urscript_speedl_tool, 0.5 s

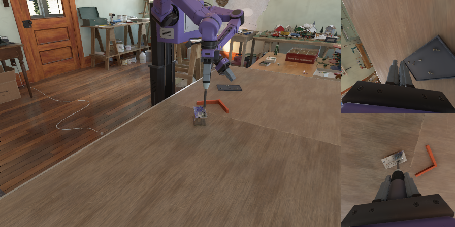R 156 313 988, 0 100 0, 22 0 98, 34. L 373 447 1374, 58 67 -46, -24 68 69, 8. Base. Camera 524, 0 45 89, 100 0 0

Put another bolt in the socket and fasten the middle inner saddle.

speedl(in_tool([0.000, 0.000, 0.000, 0.00, 0.00, 0.00]), a=5) # right
rq_move(253) # right
speedl(in_tool([-0.011, 0.020, 0.010, -0.43, 0.10, 0.55]), a=5) # left
rq_move(231) # left
set_base([0.000, 0.000, 0.000])
